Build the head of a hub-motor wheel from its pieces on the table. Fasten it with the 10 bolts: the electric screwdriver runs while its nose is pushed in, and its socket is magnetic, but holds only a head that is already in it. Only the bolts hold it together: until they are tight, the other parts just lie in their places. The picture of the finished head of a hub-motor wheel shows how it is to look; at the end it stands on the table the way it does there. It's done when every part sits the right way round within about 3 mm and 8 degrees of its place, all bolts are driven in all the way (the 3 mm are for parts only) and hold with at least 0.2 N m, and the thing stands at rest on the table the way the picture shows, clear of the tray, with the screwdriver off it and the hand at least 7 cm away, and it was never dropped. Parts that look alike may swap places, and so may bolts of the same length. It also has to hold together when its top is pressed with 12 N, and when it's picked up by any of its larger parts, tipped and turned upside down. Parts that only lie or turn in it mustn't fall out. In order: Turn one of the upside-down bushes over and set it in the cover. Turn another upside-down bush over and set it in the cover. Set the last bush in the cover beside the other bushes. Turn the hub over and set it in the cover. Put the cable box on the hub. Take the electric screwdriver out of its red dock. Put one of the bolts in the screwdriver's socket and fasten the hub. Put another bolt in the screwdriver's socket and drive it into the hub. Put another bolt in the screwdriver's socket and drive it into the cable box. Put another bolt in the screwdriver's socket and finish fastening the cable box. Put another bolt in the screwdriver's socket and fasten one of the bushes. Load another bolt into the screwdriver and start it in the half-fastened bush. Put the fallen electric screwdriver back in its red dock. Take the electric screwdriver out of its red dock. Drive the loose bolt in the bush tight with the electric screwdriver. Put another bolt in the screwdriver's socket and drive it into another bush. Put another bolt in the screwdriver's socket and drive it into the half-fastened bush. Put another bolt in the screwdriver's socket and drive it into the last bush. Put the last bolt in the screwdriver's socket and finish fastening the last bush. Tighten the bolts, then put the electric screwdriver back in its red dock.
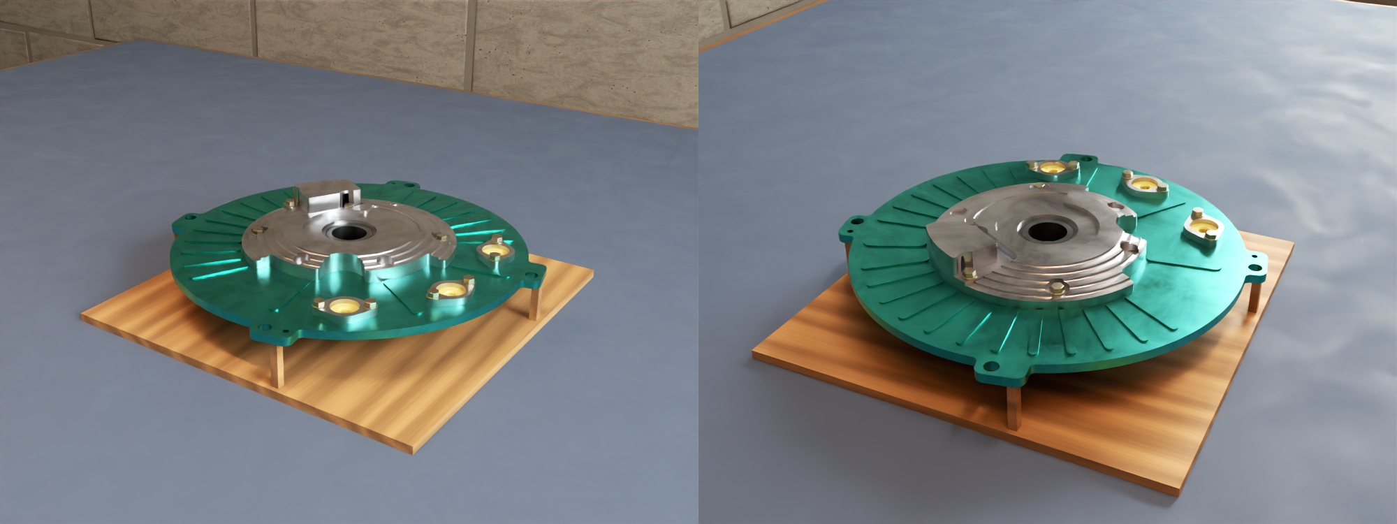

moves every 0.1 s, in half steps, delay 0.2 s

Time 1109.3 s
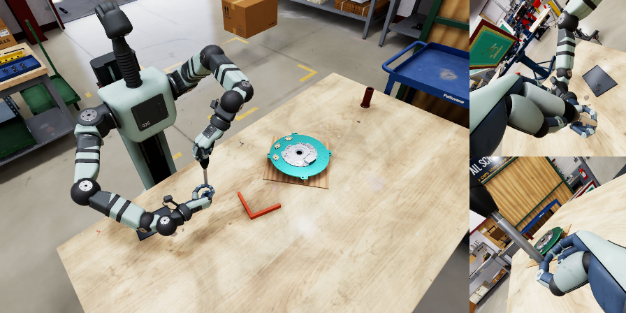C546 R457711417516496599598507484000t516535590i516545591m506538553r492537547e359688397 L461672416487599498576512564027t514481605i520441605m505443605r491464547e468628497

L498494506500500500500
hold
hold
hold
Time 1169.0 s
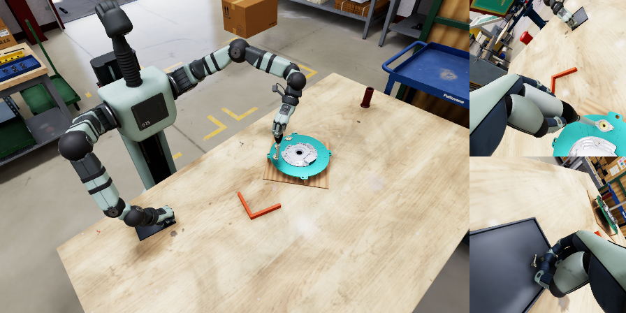C546 R413749401500600499567501574000t515534589i516545590m505537556r492535550e369643405 L528696467496600500551502586027t512481605i519441605m505441606r491463547e492638527

Rt501506498i501494497
R497500501t501503500i501497499
R497496501t500502500m500500502r500500501 L496494501
R499488502r500499502 L494490500t503471490
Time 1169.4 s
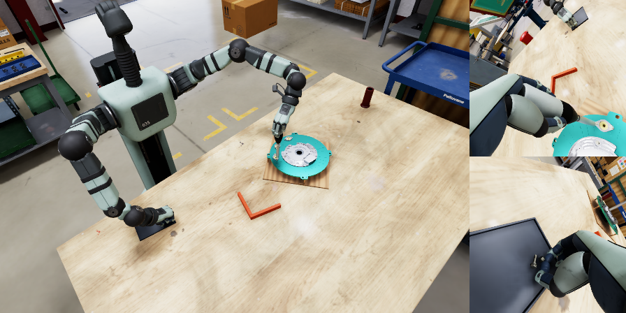C546 R413749402500600499567501574000t515534589i516545591m505537554r492535549e369643405 L528696467496600500551502586027t512481605i519441605m505441606r491463547e492638527

R503476505504502499500m500500502 L492482499
R508462507507504498500t501504498i500495497 L490474499
R517452506513508498500t501505498 L489468496498500499500
R525448508520510498500t501506497i501494496 L485464495
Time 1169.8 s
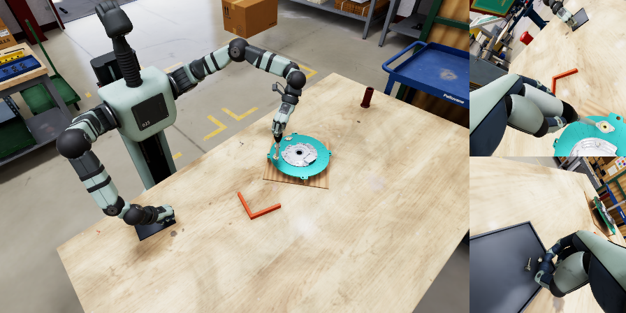C546 R415744402500600502569498573000t515534590i516545591m505537557r492534550e367641406 L528693467495600500551502586027t513481605i519441605m505441606r491463547e491637527

R532452511524514497500m500500499r500501499 L482462492498500499500
R537458514526516498500t501507497i502493496 L478462489497500501500t502471489i498515495
R541464517530516499500t501507496i501492495 L474464489497500501500
R542468520532516498500t501508496m500500499r500500499 L471464491496498501500
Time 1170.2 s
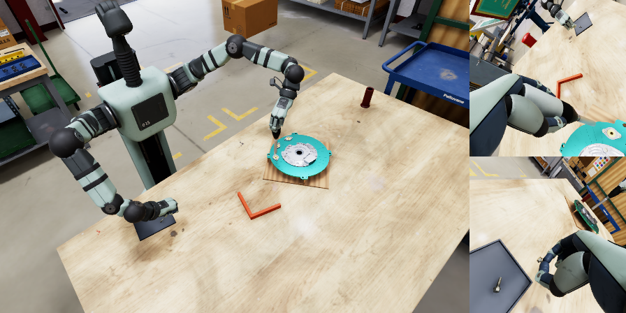C546 R422734405502598519575486564000t515534590i517545591m505537556r492535550e363641404 L524685465495600498551504586027t513481605i519441605m505441606r491463547e489633528

R542474520532516500500t501509495i498491494 L470464488
R544478521531516502500m500501498r500500498 L466464487498500499500
R544480519531516502500t503509495 L466468487496500501500
R543482516531516502500t504506497i499493496 L466472487496500501500
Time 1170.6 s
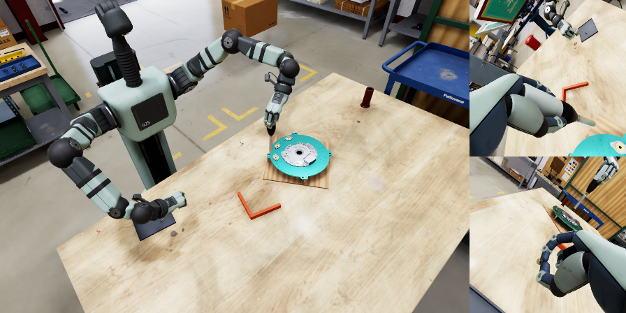C546 R431728410505592539582474551000t514535590i519544591m505537555r492535549e361647401 L519679462495600496550506586027t513481605i519441605m505441606r491463547e486629529

R543486516532516504500t504503498i499496497m500500501r500500501 L464474486496500501500
R544488519532516504500t503504498i499495497m500499502r500500502 L464474488
R544490519532514504500i499494496 L466474487496498501500
R544490521532514506500t502506497 L466472487
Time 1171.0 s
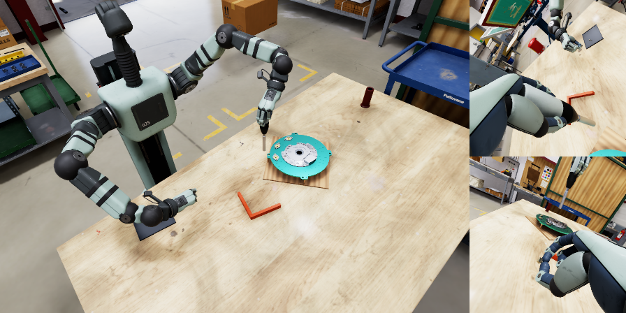C546 R441724414508580559588466534000t515534590i517545592m505538554r492535548e362657398 L512673459495600493550509586027t513481605i519441605m505441606r491463547e481623528

R544490521534514507500t502507497 L466472487496500501500
R544488521534512507500t501508496i501493496 L468472488496500501500
R543488522533512509500t501508496 L469476486496500501500
R543486524533510509500i502492495m500500499r500500499 L468478483496500501500
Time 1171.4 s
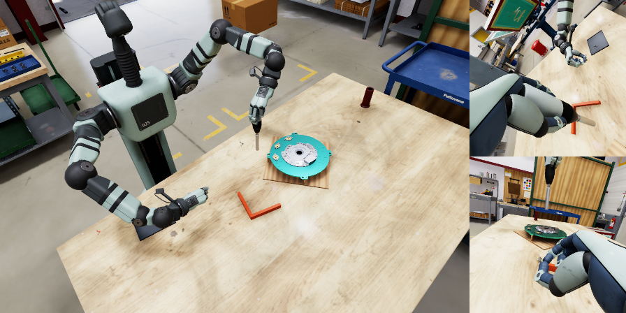C546 R452722419512563577592464515000t516534591i516545591m505537556r492535550e365668397 L506668456494599490549511586027t513481605i519441605m505441606r491463547e477619529

R545488523533510509500t501509495i502491494 L465478484
R545490523532508511500m500501499 L463478484496498499500
R543492524532508511500t501510494i502490493m500501499r499500499 L463480484496498501500
R542492526532508511500t501511494 L467480485496500501500
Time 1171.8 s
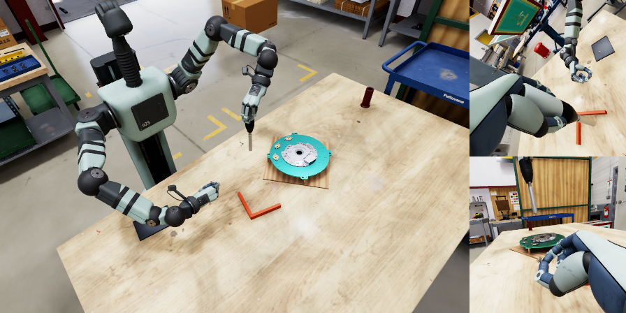C546 R462719424514543589595470500000t516534591i516545592m505537555r492535549e370678399 L499664452494599488549514586027t513481605i519441605m505441606r491463547e472615528

R542492526532506511500i502489493m500500499r500501499 L472484489
R544492527532504511500r500501499 L475486492498500499500
R545494529532504512500m500500499 L482488496t501471490
R544494531534502513500 L488490498497500501500
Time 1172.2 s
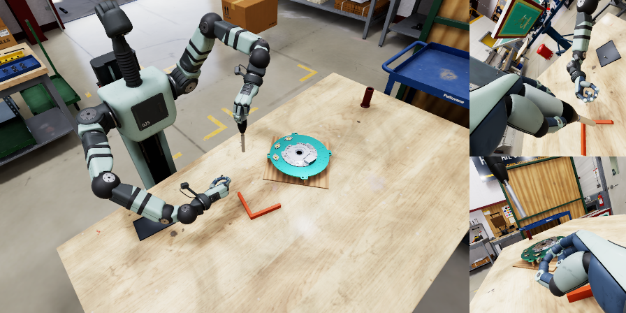C546 R472716429515521597597479489000t516534591i516545592m505538554r491536548e376687402 L493660448494599485549516586027t513481605i519441605m505441606r491463547e468612528

R544492533532502511500
R543492531530502512500
R535492528526500511500 Lt502471489i499514496
R527494526521500507500
